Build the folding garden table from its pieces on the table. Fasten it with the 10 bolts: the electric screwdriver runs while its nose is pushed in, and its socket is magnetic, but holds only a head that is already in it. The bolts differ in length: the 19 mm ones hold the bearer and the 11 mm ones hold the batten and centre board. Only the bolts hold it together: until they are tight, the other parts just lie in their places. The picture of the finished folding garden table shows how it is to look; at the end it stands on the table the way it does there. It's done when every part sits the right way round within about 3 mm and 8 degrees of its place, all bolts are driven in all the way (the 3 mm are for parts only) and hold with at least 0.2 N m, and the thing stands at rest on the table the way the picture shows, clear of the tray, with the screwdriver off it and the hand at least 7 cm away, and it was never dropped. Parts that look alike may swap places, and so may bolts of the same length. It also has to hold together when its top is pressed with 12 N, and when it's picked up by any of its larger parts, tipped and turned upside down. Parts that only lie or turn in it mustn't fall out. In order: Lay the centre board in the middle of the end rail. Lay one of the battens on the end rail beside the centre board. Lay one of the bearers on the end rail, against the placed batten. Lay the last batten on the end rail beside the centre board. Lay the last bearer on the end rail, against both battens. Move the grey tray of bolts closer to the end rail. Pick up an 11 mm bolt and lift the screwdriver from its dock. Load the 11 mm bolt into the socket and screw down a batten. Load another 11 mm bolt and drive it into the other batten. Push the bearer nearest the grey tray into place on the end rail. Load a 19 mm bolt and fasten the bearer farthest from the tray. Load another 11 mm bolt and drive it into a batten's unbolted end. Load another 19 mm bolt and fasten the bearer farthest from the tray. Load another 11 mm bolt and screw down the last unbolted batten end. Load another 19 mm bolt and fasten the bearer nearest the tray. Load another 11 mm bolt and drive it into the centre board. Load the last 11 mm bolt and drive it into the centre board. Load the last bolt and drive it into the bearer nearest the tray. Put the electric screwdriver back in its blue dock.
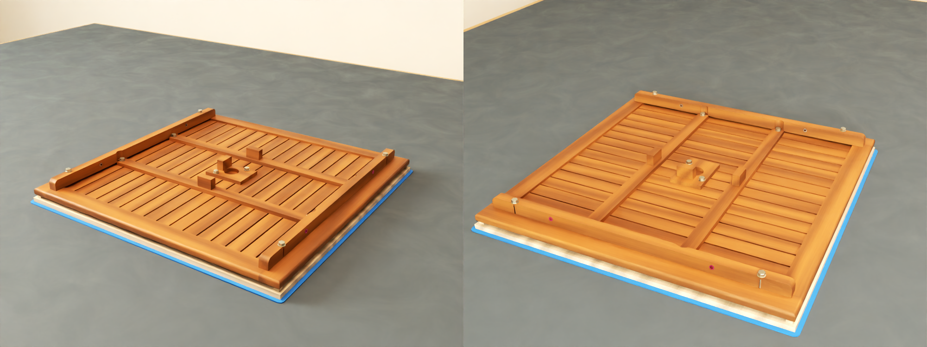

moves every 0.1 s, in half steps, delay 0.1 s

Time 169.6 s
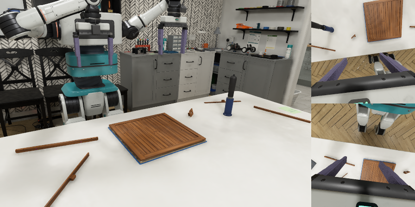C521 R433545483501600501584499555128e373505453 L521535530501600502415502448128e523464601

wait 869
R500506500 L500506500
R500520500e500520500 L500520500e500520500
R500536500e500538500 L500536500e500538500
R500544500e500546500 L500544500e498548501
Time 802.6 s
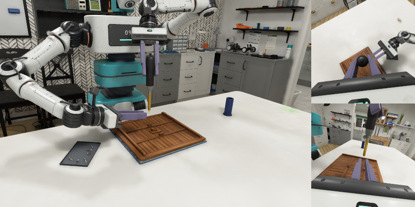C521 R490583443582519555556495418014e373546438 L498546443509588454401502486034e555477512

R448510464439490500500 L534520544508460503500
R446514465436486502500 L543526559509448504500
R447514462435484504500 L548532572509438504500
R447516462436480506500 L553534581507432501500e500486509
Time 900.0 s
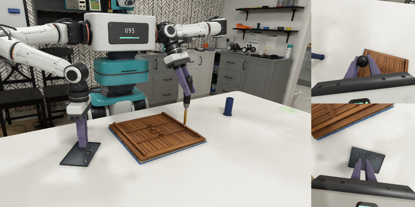C521 R437607423500600499505499400013e366516434 L538570465540588475443502418034e574501522

R504506500500502500495 L501510502
R507514501500504500500 L501514502
R510522502500506500500 L500510500
R510522502500506500500 L499506498
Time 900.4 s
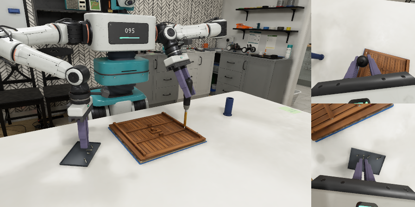C521 R438609423500600499503499400007e368517433 L538572465540588475443502418034e574502522

R507518501500504500500 L500504500
R503514501 L501504502
R502510499499502498492 L499504503
Re504494498 L498508501
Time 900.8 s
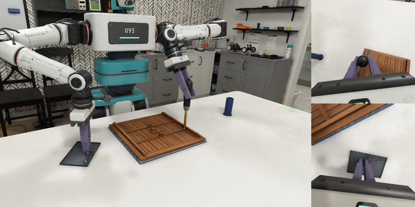C521 R439613423500600499500499400007e370519432 L538573465540588474443502418034e574503522

R500502500500500500500 L499510503
L500510500
hold
hold
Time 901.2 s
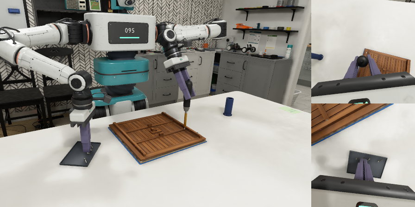C521 R439613423500600499500499400001e370518432 L538574465540588474443502418034e574503521

L501506502
L504506503
L505506504
hold
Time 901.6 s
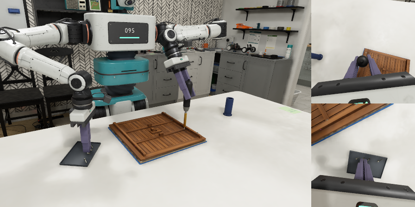C521 R439613423500600499500499400001e370518432 L538574465540588474443502418034e574503522

L499506503
hold
L499500498
hold
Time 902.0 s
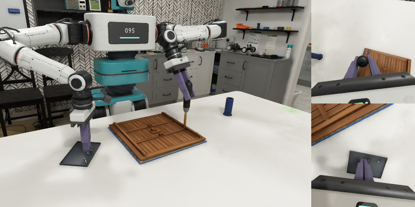C521 R439613423500600499500499400001e370518432 L538575465540588474443502418034e574504522

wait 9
L500498500
hold
hold
hold
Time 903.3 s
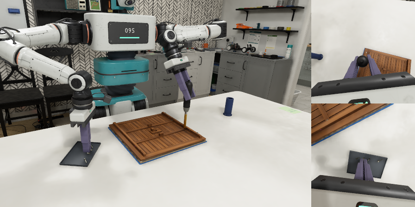C521 R439613423500600499500499400001e370518432 L538574465540588475443502418034e574504522

hold
hold
L500498500
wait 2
R500498500
R500494500 L500502500
R502486499 L501506502
R505476502503498496500 L501510502
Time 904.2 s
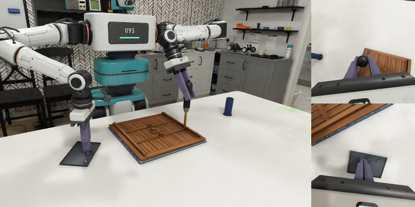C521 R439612423500600499500499400001e370518432 L538575465540588475443502418034e574504522

R515470503505496488500 L500514500
R529468508509492478500 L502512499
R542472517515488463500 L500512500
R556476525521484449500
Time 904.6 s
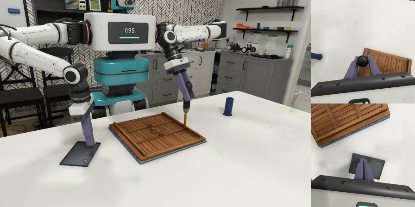C521 R444605425513599504505504400001e367516434 L538575465540588475443502418034e574504521

R564476528522480442500
R567474526521480435500
R569472525520482434500
R569470525517484433500
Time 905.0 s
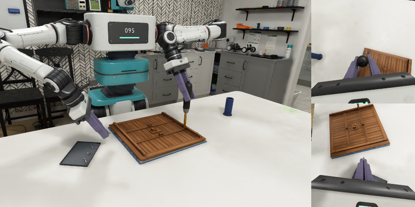C521 R458600431553582524524514404001e359519439 L538576465540588475443503418034e574504521

R568468523516486431500 L501510502
R565468521514490430500
R559468519511492434500
R552470518510494441500 L500512500
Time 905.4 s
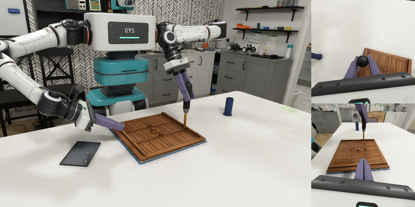C521 R472593436582543538539508408001e359528441 L538576465540588475443502418034e574504521

R541474515507496452500
R528482510505498466500
R514490506503498480500e516520501
L503512501
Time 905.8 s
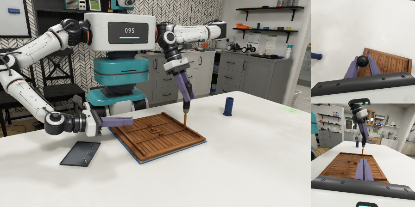C521 R479588439590512542543500410001e365541442 L538576465540588475443503418034e574505521

R502500499499500498500
hold
L500512500
hold
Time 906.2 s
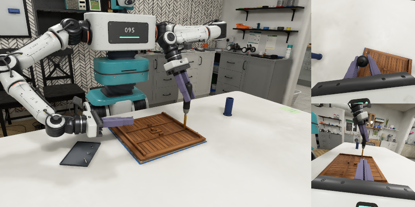C521 R480588439590511542543498410001e366542442 L538576465540588475443502418034e574505521

hold
R500500500
hold
hold
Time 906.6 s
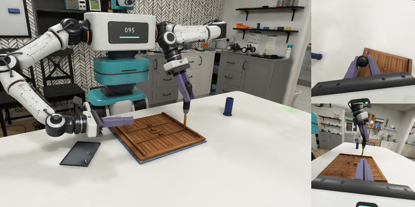C521 R480588439590511542543498410001e366542442 L538576465540588475443503418034e574505521

hold
L501512502
hold
hold
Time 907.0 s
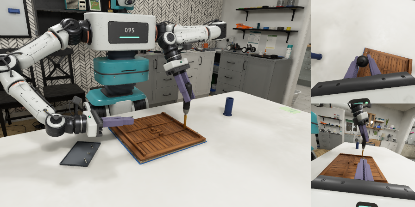C521 R480588439590511542543498410001e366542442 L538576465540588475443503418034e574505521

hold
hold
hold
hold
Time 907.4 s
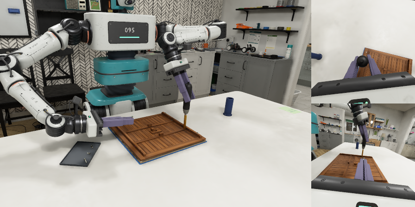C521 R480588439590511542543498410001e366542442 L538577465540588475443503418034e574505521

hold
hold
hold
hold
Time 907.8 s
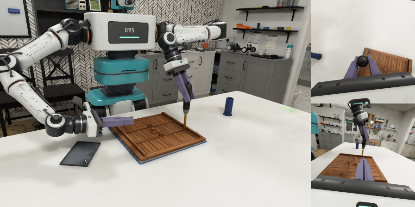C521 R480588439590511542543498410001e366542442 L538577465540588475444502417034e574505521

hold
L503510501500500500500
hold
hold
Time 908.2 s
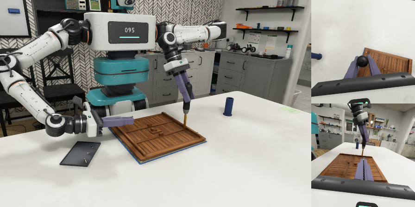C521 R480588439590511542543498410001e366542442 L538577465540588475443502418034e574505521

hold
hold
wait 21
L500510500
L500508500
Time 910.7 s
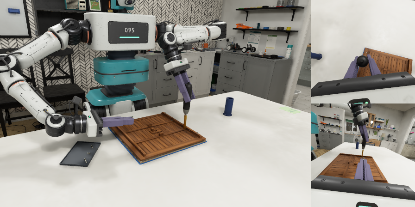C521 R480588439590511542543498410001e366542442 L538577465540588475443502418034e574505521

L500502500
L500494500
L500486500
L495470498500502500500
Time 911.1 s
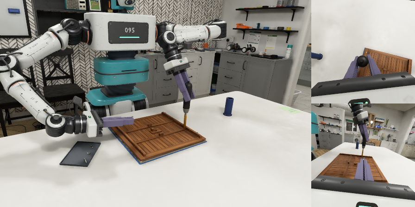C521 R480588439590511542543499410001e366542442 L538576465540588475443503418034e574504521

L485452492500506500500
L469448482500512500500
R504502503500502500500 L453450475500518500500
R509502509500510500500 L436454468500524500500
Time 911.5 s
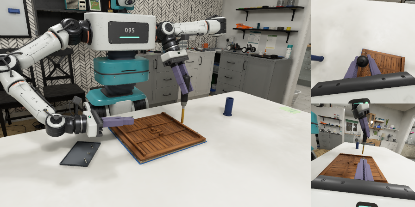C521 R480588439590511542543498410001e365542442 L534566462538588472438503422034e572500520

R517504516500518500500 L426458461501528502500
R526504520502524499500 L422458461501530502500
R535504525502524499500 L422458461500530500500
R541502524500522500500 L420458458497530499500
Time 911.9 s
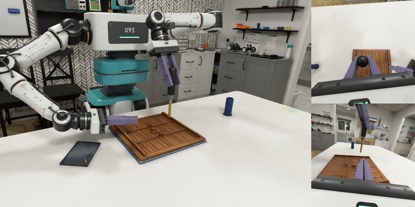C521 R485589443595510529529499404001e362543445 L518556454531589466423503437034e565495511

R542500521500516500500 L421460460497528499500
R539498514500508500500 L431466466498524501500
R531496509 L446474474498520501500
R522496507 L464482482497514499500
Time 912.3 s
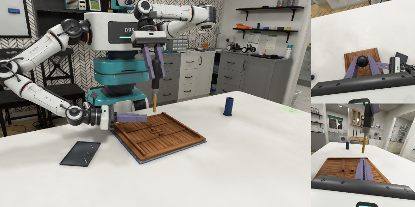C521 R494588447598510520520499402001e363548447 L503549446524588460412503453034e555490504

R511498503 L478486491498510501500
L489492497
hold
hold
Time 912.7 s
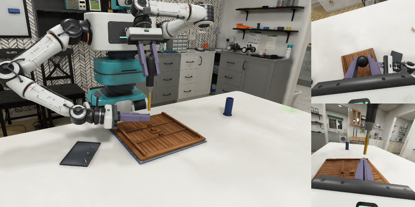C521 R496588447597510520520499402001e365549447 L499547444521588458409502459034e552489502

R500500500
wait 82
R500498500
R500490500500498500500
R499484498500496500500
R499484498500496500500
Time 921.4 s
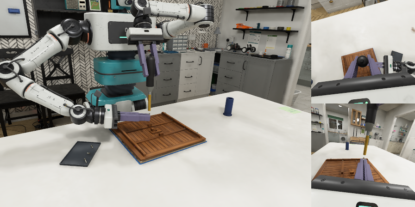C521 R496587447597510520521499402001e365548446 L499547444521588458409502459034e552489502

R499488498
R500494500
R502496499
R503498501
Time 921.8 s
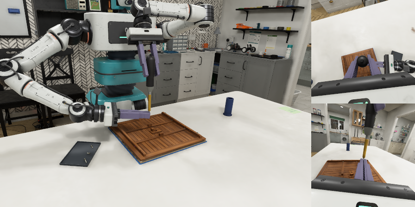C521 R496585447597510522522499403001e365547445 L499547444521588458409502459034e552489502

R502498504
R499498503
hold
R499498498
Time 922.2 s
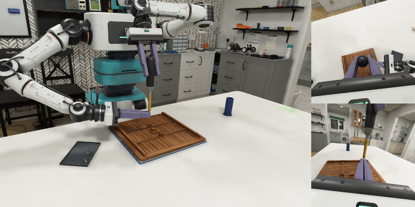C521 R496584447597510522522499402001e365546445 L499547444522588458409503459034e552489502

R501498497500502500500
R502498499500512500500
R500500500500520500500
R498498501500522500500
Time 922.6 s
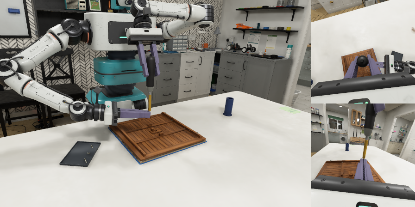C521 R497584447598510518518499402001e363547446 L499547444522588458409503459034e552489502

R500500500500520500500
hold
R500500500
hold
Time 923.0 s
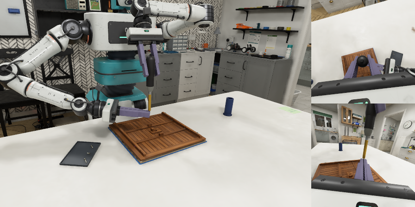C521 R497584447599511505505499400001e360551453 L499547444522588458409503459034e552489502

hold
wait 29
R500500500500500500515
R500500500500500500512
hold
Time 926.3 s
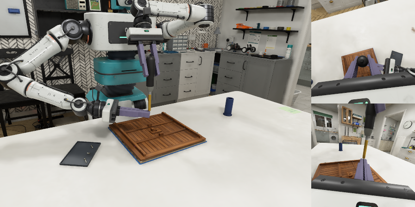C521 R497584447599510505505499400001e360551453 L499547444522588458409503459034e552489502

hold
hold
R496500500
R487500500
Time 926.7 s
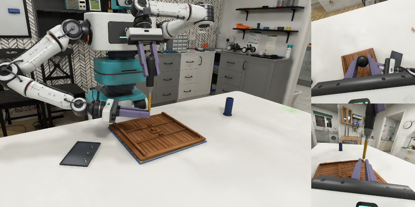C521 R497584447599510505505499400013e360551453 L499547444521588458409502459034e552489502

R478502493502500504500
R473502482503502510500
R473504469505502518500 L495500503500504500500
R476508458508502525500 L486502507500508500500
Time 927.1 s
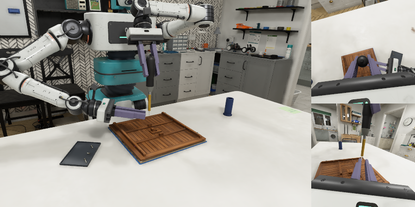C521 R492584445599514505505501400013e357547452 L499547444521588458409502459034e552489502

R480508452507502528500 L483504511502512499500
R483510455507502528500 L479504511503514501500
R484510461507504526500 L475506513503516501500
R486510464506504524500e518438469 L475506513503518501500
